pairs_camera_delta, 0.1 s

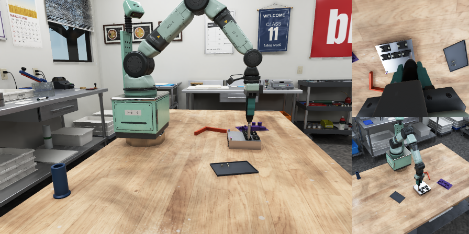R 321 -24 1003, 3 97 23, -16 23 -96, 33. Camera 372, -2 -98 -22

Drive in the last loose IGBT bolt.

position x=-1 y=+5 z=+1 rotation rx=-0.4 ry=+0.0 rz=+0.2 grip=-33
